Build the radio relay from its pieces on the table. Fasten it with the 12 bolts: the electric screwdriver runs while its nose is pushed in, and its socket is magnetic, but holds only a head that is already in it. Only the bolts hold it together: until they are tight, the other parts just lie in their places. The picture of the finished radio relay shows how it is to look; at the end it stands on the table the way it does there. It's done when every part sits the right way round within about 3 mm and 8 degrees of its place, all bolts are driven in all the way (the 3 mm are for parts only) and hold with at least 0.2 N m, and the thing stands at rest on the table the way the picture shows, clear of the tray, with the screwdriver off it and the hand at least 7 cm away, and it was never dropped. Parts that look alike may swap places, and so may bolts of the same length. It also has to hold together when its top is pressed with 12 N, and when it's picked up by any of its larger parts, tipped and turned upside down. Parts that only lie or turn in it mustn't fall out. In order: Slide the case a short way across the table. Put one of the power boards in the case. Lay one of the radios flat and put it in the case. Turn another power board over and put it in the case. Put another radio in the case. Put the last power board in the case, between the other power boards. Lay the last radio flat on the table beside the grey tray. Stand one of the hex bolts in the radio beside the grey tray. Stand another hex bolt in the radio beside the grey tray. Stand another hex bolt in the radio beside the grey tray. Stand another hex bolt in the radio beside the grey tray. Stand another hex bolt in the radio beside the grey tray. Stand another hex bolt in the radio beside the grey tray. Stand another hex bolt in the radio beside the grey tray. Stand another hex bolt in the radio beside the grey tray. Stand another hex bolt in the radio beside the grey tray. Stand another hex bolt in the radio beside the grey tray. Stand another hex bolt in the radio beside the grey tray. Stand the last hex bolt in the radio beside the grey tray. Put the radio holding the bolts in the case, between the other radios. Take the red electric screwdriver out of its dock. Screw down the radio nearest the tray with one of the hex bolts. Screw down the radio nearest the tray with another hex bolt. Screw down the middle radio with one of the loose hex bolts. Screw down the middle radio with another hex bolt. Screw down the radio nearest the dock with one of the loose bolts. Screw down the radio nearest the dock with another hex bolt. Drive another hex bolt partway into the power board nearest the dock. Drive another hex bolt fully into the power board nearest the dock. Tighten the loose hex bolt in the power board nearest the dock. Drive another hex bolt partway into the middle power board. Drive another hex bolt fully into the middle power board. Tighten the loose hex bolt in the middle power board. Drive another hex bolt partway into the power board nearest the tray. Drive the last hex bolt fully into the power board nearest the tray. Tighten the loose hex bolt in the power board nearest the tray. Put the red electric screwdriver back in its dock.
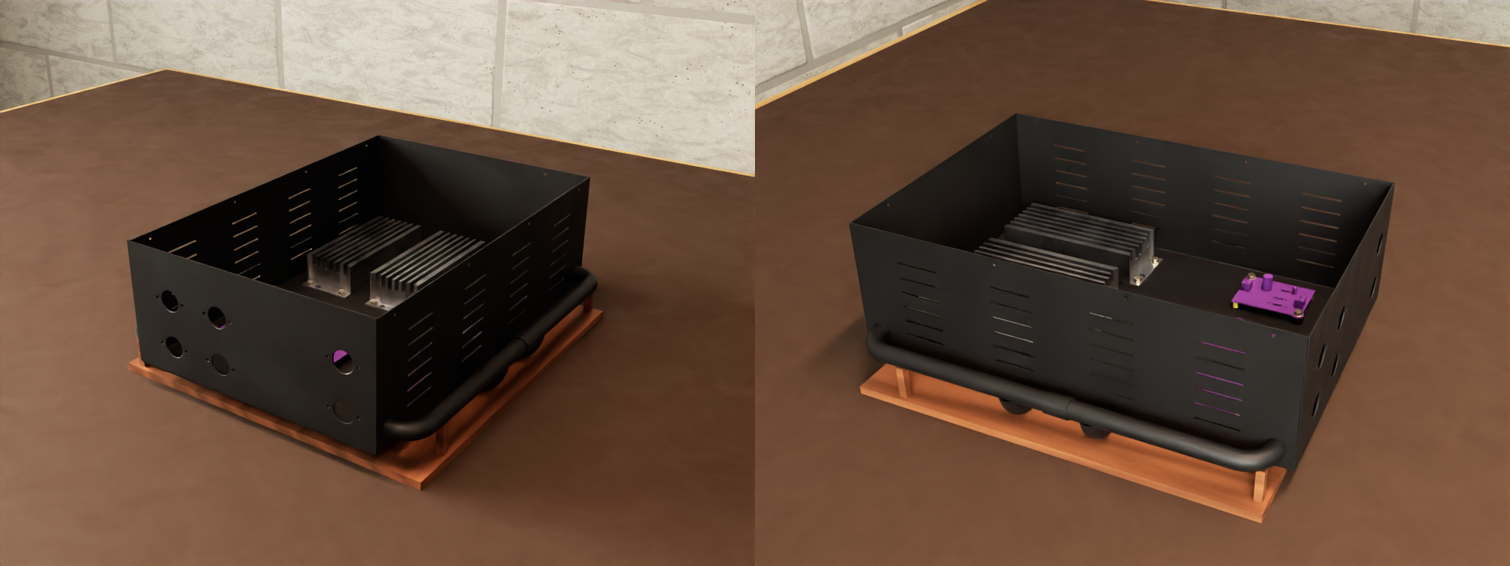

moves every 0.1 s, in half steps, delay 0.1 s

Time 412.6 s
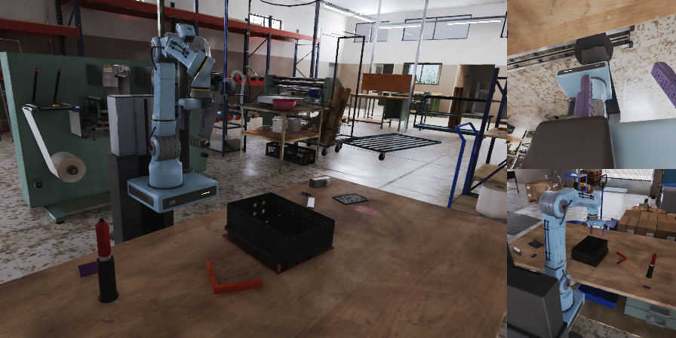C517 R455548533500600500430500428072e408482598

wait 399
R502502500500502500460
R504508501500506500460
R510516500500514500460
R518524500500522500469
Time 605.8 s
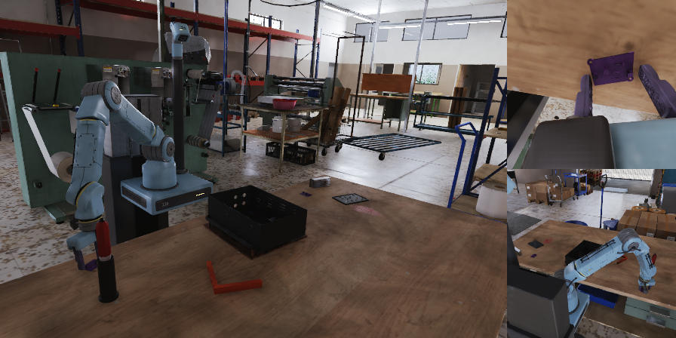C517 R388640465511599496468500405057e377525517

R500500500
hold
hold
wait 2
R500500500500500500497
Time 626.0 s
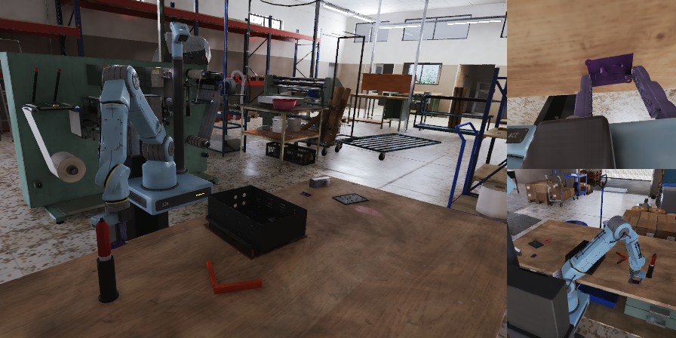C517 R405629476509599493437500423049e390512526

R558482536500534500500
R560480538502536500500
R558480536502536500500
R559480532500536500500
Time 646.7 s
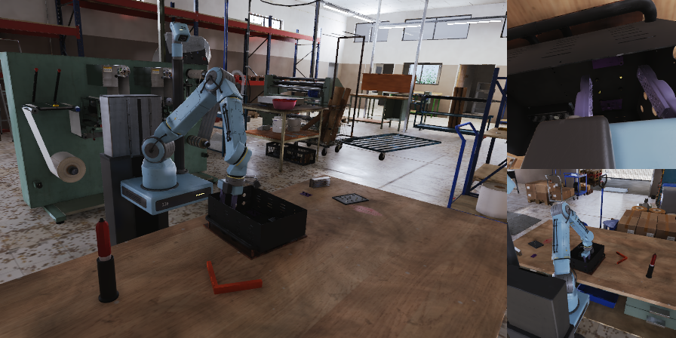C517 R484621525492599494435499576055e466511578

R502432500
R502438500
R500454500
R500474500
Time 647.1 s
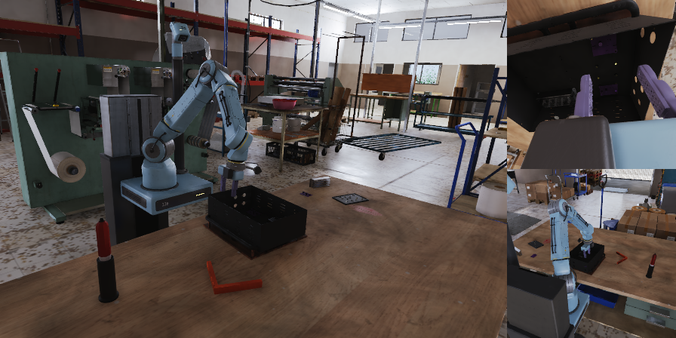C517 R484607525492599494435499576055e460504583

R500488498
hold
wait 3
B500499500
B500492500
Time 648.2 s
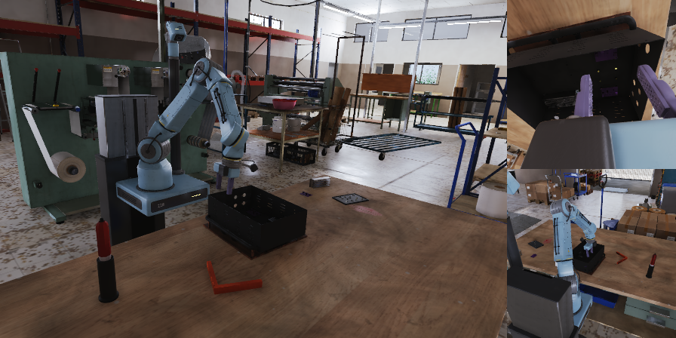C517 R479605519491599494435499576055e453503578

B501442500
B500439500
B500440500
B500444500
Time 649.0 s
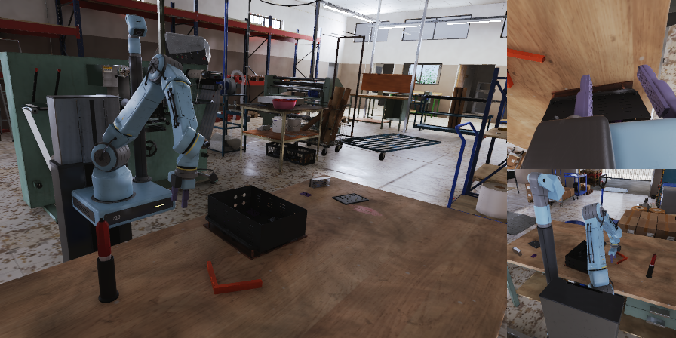C517 R446605486492599494435499576055e420503545

hold
hold
hold
hold
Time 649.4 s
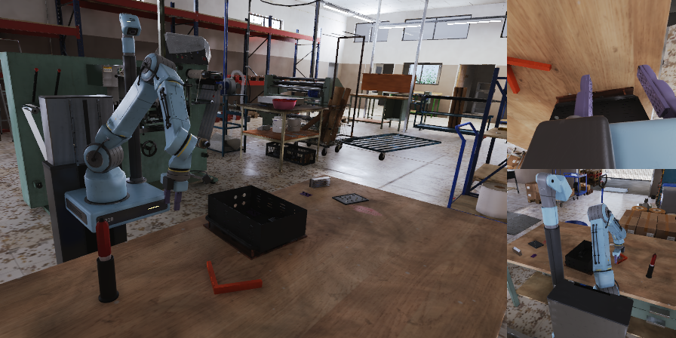C517 R443605482492599494435499576055e417503541

hold
hold
hold
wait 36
R500490500
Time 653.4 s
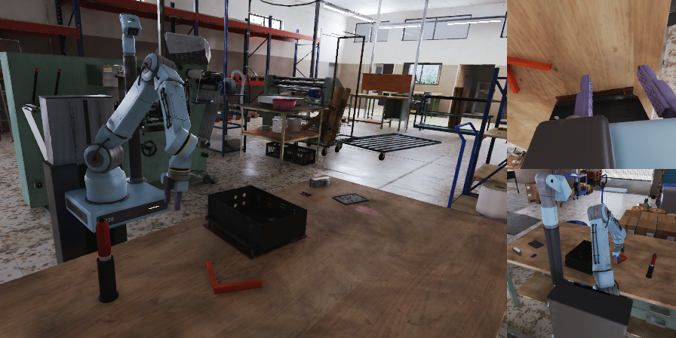C517 R443605482492599494435499576055e417503541

R498478500
R498456500
R498434500
R489424485500492500500
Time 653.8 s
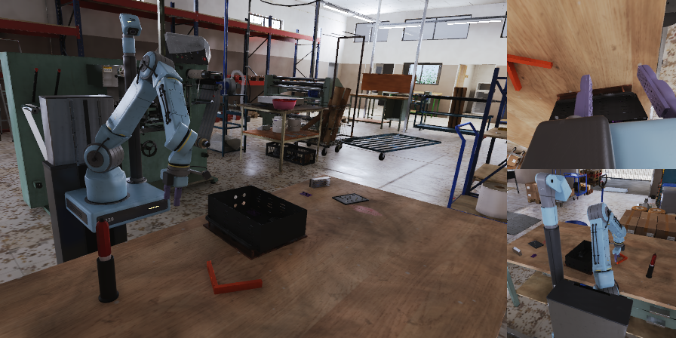C517 R443600482492599494435499576055e415500542

R478424465500482502500
R467448442498474502500
R458478433498468502500
R450496425497464504500
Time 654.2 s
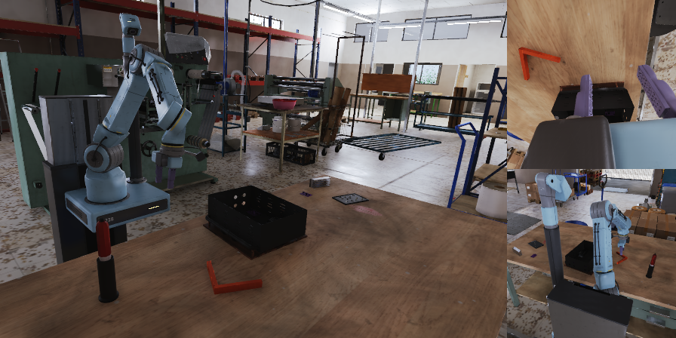C517 R439585475492599492426499567055e406495541

R448502422495464503503
R450502423496464501500
R454500425496464501495
R454500425496462501500
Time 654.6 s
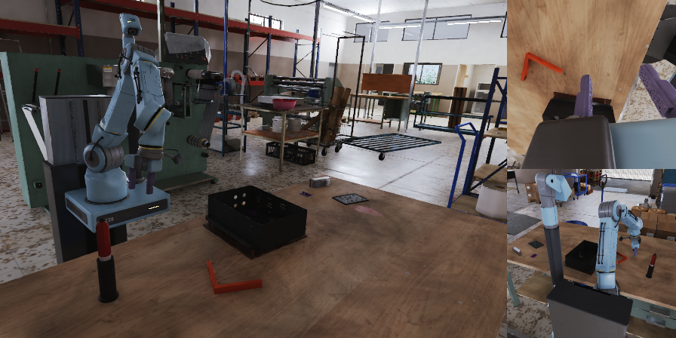C517 R428584459493599488411499545058e403496531

R452502425496462501500
R450502423496464501500
R453500421496464499500
R454500424496464499500
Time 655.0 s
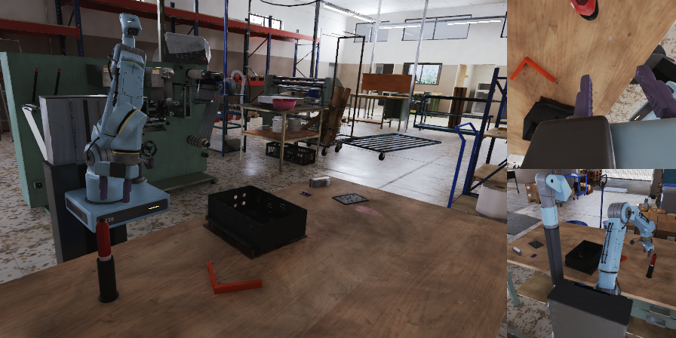C517 R418585442496599484402499518054e398497520

R455502430496464499500
R455502430496462499500
R453502427496462499500
R452502425496464499500
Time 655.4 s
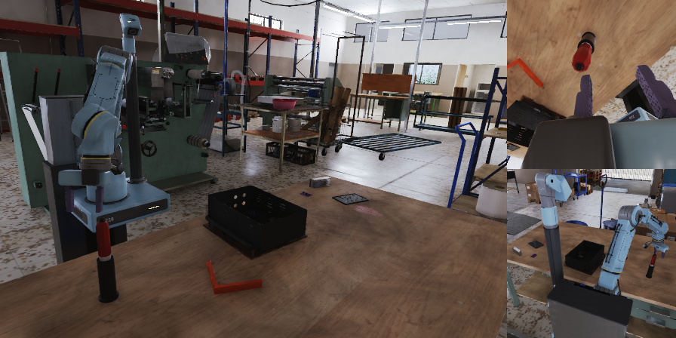C517 R408585426502598481401500490054e391500508

R452500423496464499500
R454500424496464499500
R452500423496464497500
R452502425496464497500
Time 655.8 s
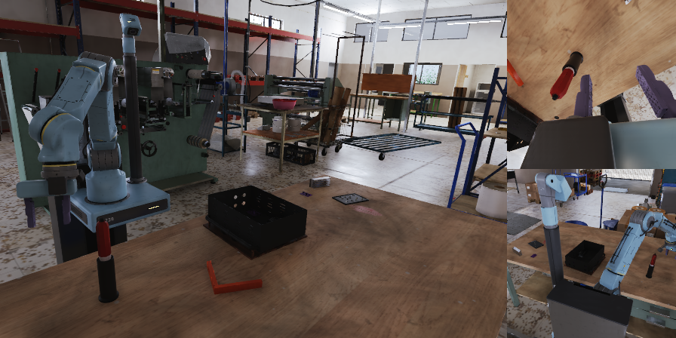C517 R397585409507598480407499463054e383506495

R453504427496464497500
R457518430496464497500
R460536435496468497500
R475564454496478497500
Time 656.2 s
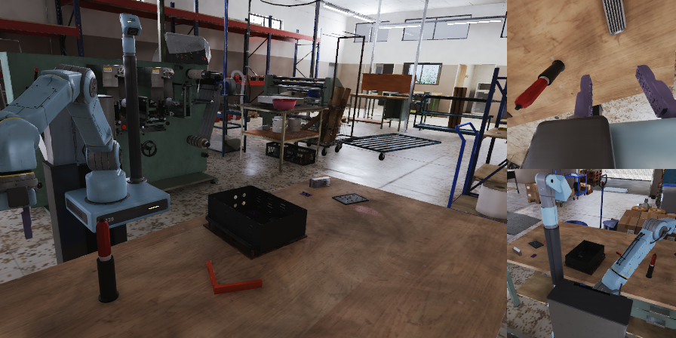C517 R387587393515597481421500439054e373516481

R488588477498488500500
R499600494
R500602500
R500596502
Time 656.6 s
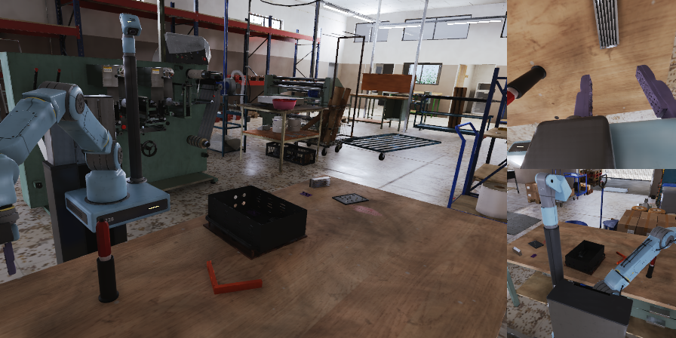C517 R384604387517597482429500430054e369526472

R502584500
R502564500e507528483
R500540502
R500518502
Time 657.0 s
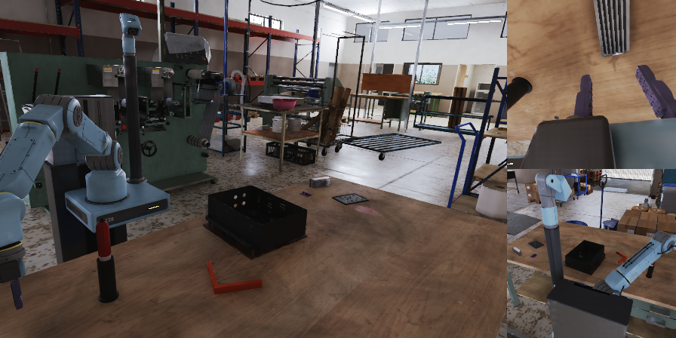C517 R384622387517597482428500430054e370534468

hold
hold
hold
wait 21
R501502494
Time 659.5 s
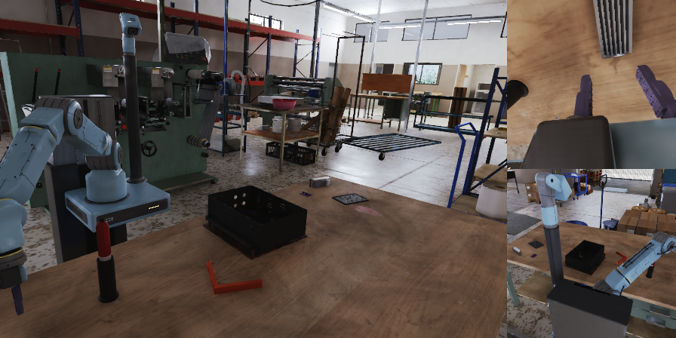C517 R384625387517597482428500430054e370535467

R501506486
R505516476500500498500
R507528467
R506538471
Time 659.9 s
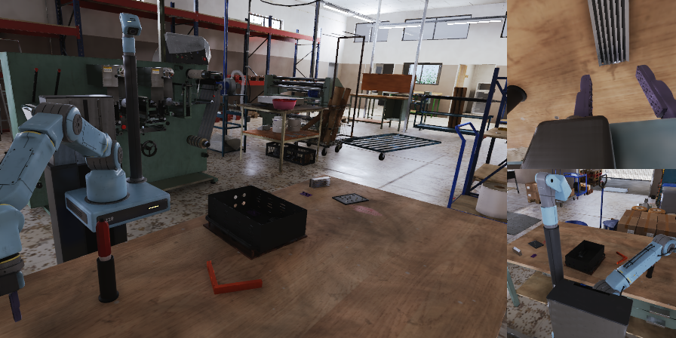C517 R384627383518597482428500430054e370538465

R501546486
R498542498
R498530498
R498520498
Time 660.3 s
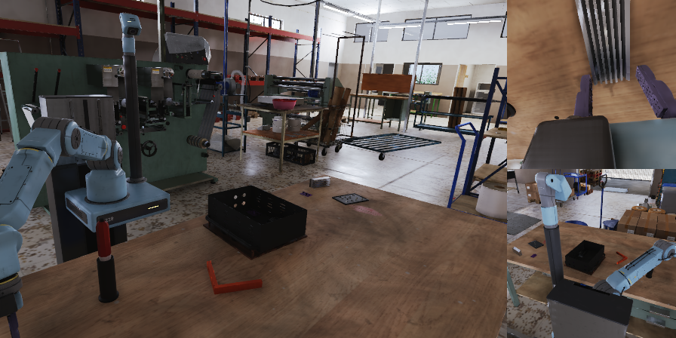C517 R385636380518597482428501430054e370547461

R498512498
R498506498
hold
hold
hold
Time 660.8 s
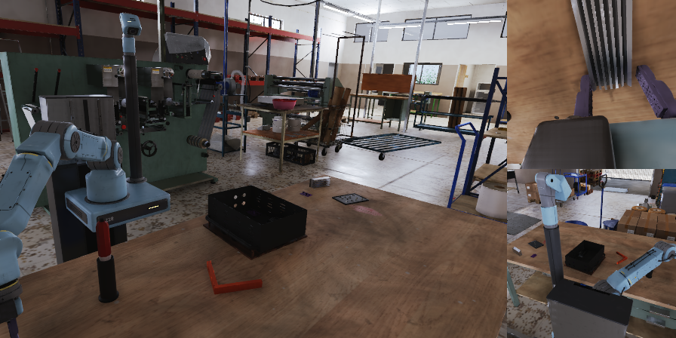C517 R385638380518597482428501430054e370549460

R498502500500500500488
hold
hold
hold
hold
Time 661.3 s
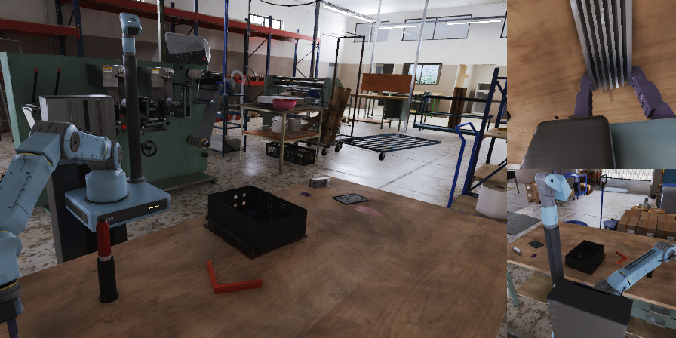C517 R384638380518597482428501430046e370549460

R500500500500500500495
R500500500500500500504
hold
R499500506
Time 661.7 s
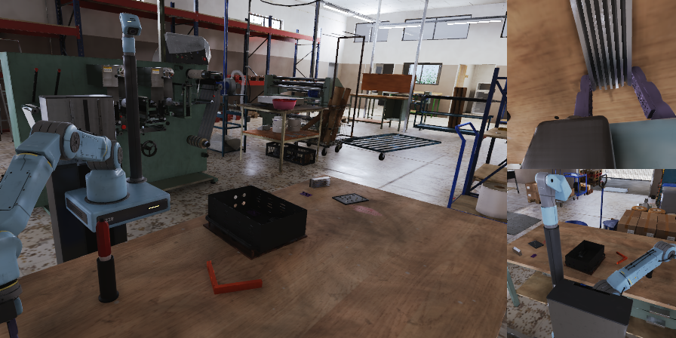C517 R384638380518597482428501430046e370549460

R497502516
R494502531
R491500547
R489500557
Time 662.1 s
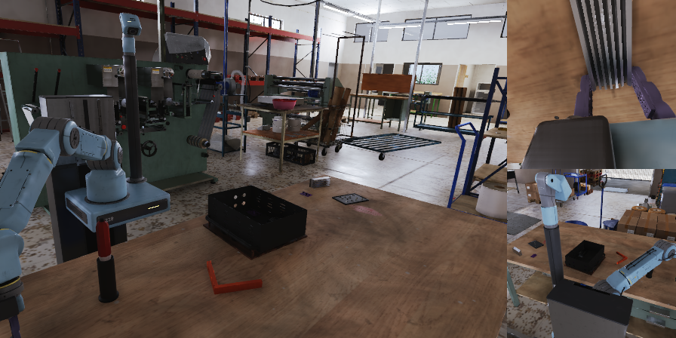C517 R384638383518597482428500430046e369546462

R488500559
R486500558
R484498558
R487498556
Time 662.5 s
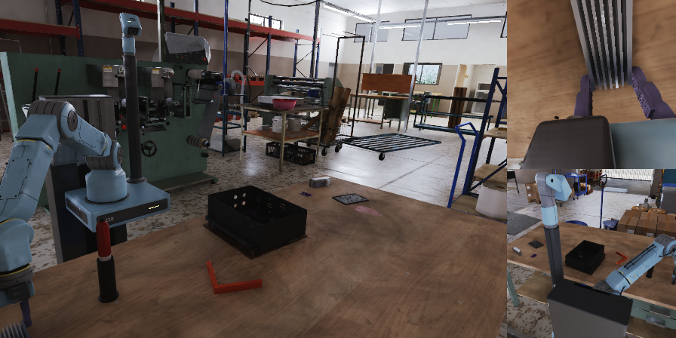C517 R381638395518597481428500430045e366536466

R491500555
R491500555
R489500555
R490500549
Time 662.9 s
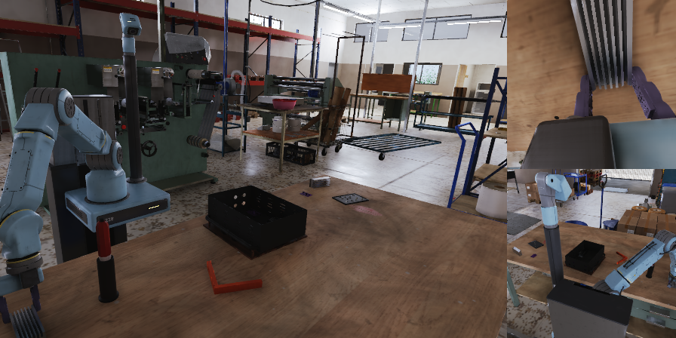C517 R379638407518597482428500430046e363528470

R493498537
R496498522
hold
hold
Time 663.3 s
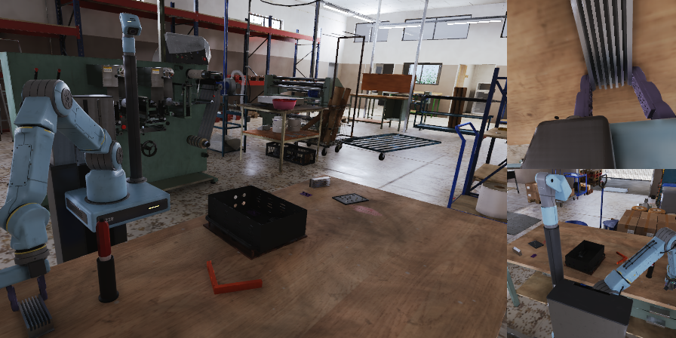C517 R377638416518597482428501430046e361524473

hold
R500498500498500500514
R500498500498500500508
hold
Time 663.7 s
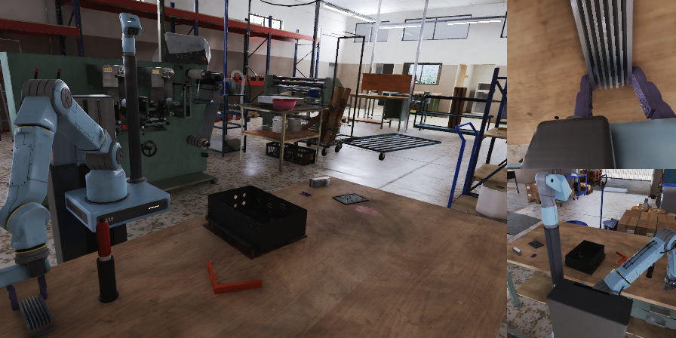C517 R377638416518597482428500430051e360523473

hold
R500498500
R502492502
R501478504
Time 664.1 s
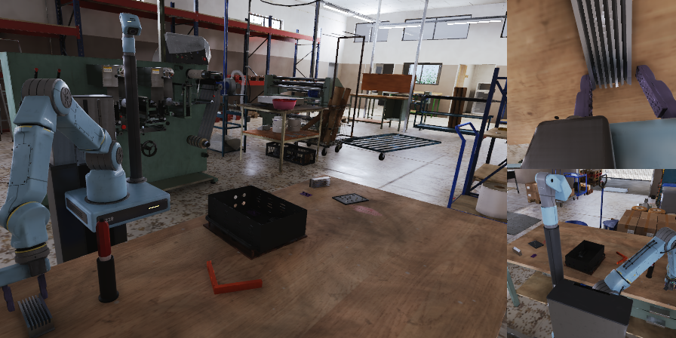C517 R377638416519597481428500430054e360523473

R502460502
R500450502
R498450502
R498456500
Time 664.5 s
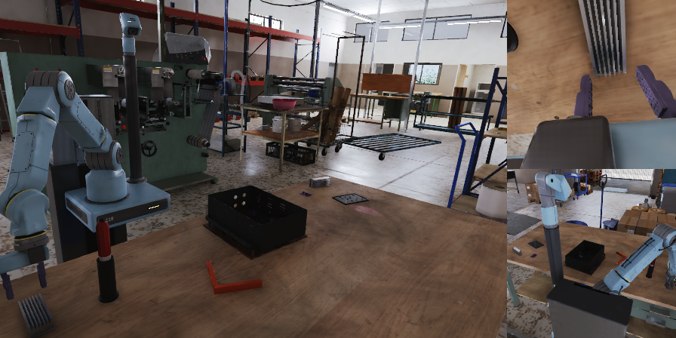C517 R377629416518596481428500430054e361518477

R500470500
R502484498
R500494500
hold
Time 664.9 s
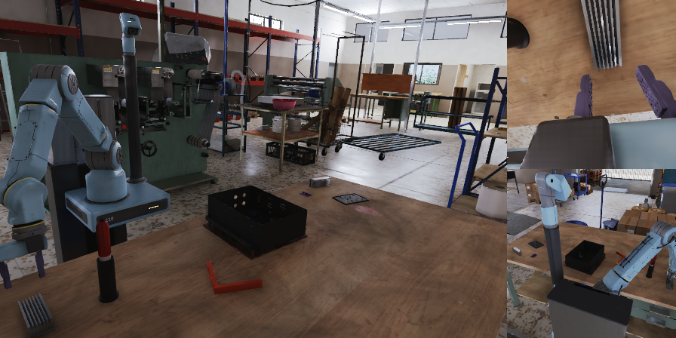C517 R377623416518597481428500430054e362514481

hold
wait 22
R502500500502500502505
R502500498504500503500
R505502497507500507500
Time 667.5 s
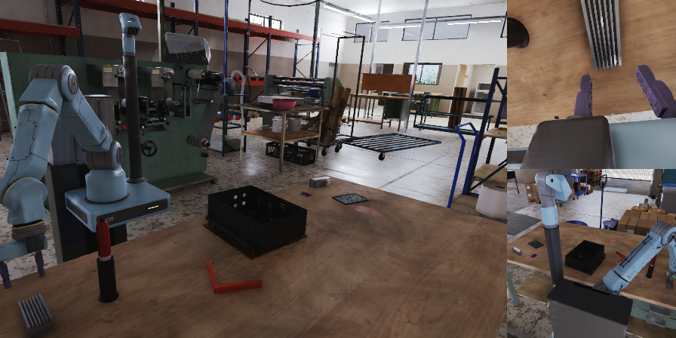C517 R377623416518597482428500430054e362514481

R505504497512500513500
R509504496517500516500
R509504494521500518500e564530488
R511504494522500523500
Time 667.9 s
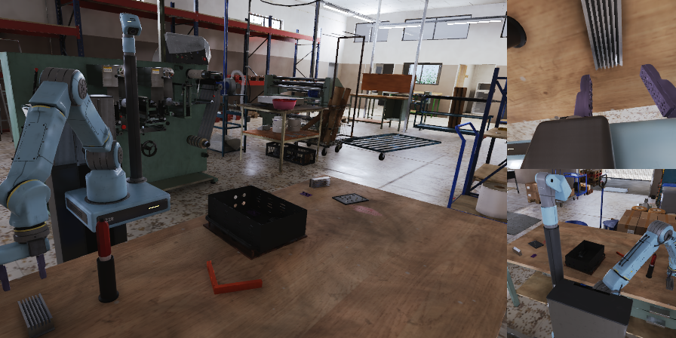C517 R378624416510599490428500430059e370517480

R513504495524500525500
R507502493522500523500
R507502493519500518500
R507502495515500515500
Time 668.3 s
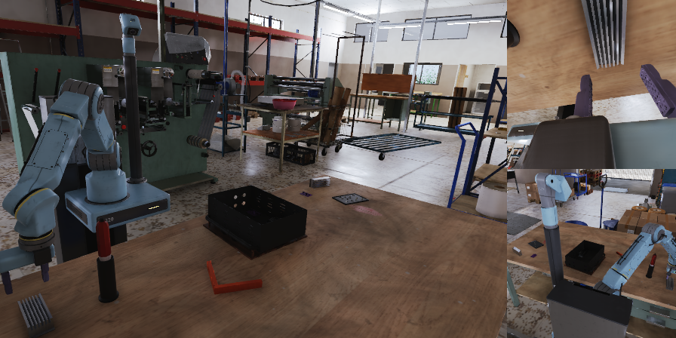C517 R380624414493599507428500431059e382525476

R505502497510500510500
R502502498505500505500
hold
hold
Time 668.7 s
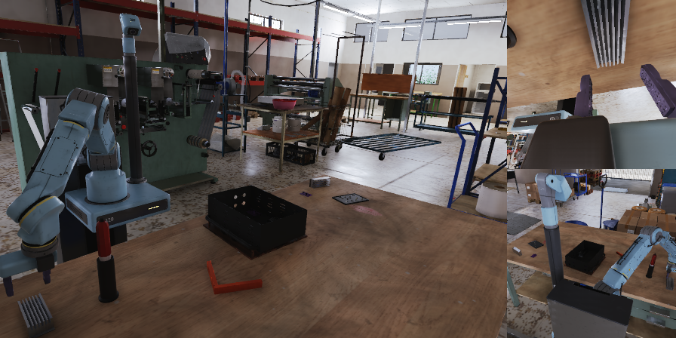C517 R381624413485598515428500431059e386530474

hold
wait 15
R500502498500500500494
R505510493
R511520486
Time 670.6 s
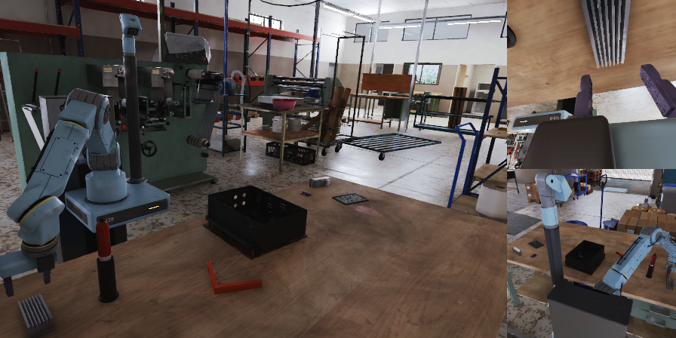C517 R381625413485598515428500431057e386530474

R517534477
R519544475
R512542482
R504534493
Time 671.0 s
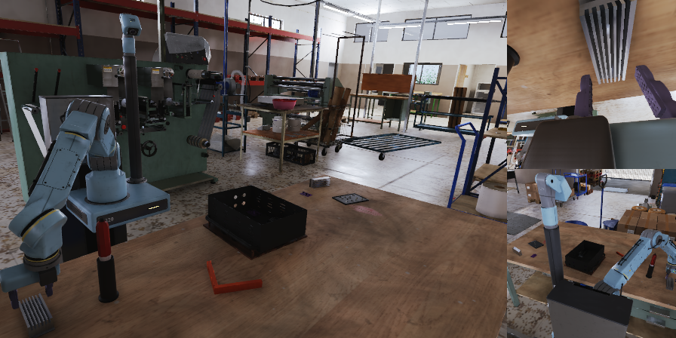C517 R385632409485598515428500431053e388538470

R498524498
R498514498
hold
R498502500500500500489
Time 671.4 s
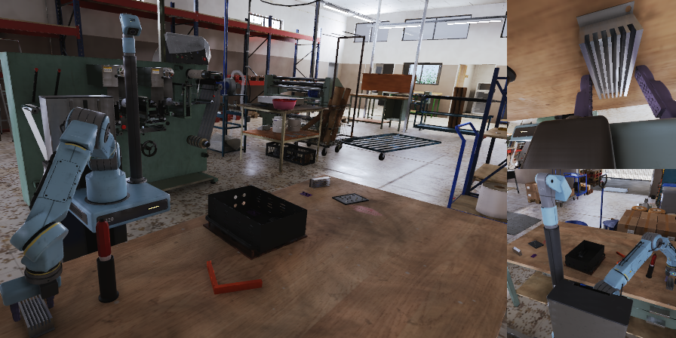C517 R385637408485598515428500431053e388542468

R500500500
hold
hold
hold
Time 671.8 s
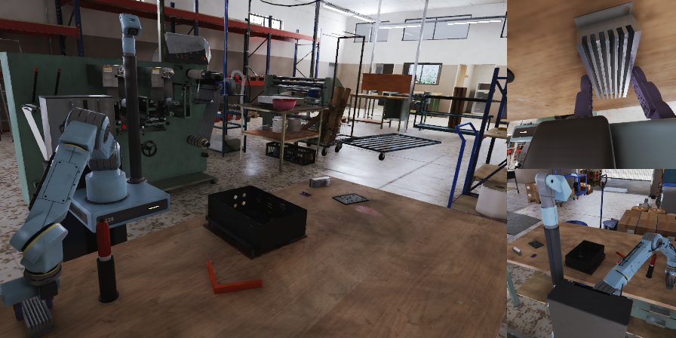C517 R385637408485598515428500431046e388542468

R502500500500500500495
hold
hold
hold
R500500500
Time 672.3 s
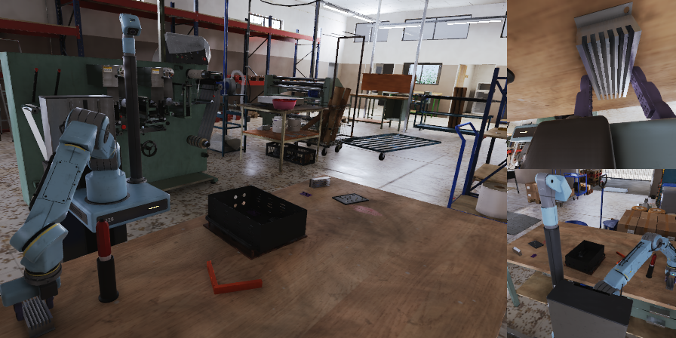C517 R385637408485598515428500431046e388542468

hold
Re478494496
hold
hold
hold
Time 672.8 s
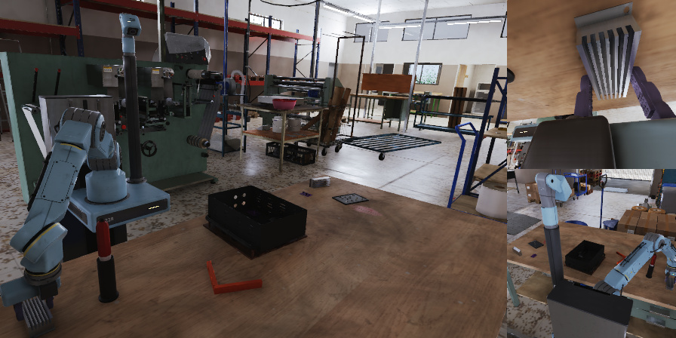C517 R385637408485598515428500431046e385542467

hold
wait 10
R500494500
R500486498
R500468500
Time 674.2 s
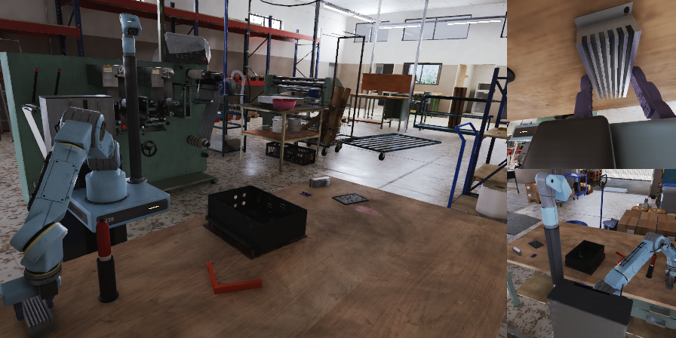C517 R385637408485598515428500431046e385541467

R498444500
R498426500
R500414500
R504408501
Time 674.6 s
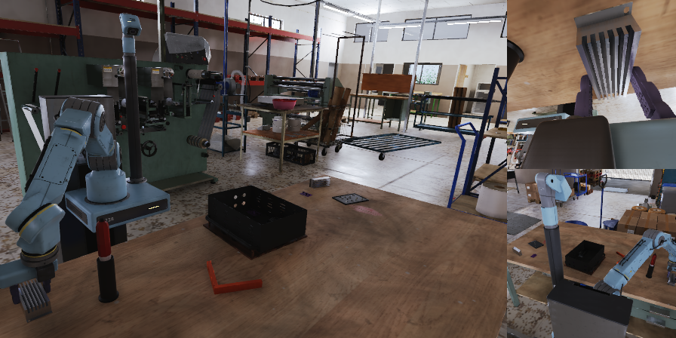C517 R384624408485598515428500431046e384535470

R502404500
R500404500
R500404498
R500404500
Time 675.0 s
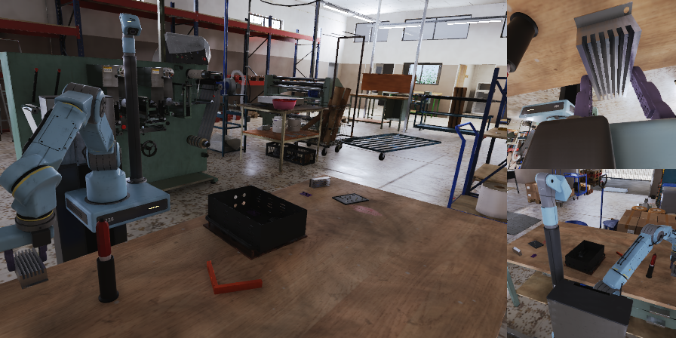C517 R385603408485598515428500431046e383526476

R500406500
R500410502
R500418500
R500434500
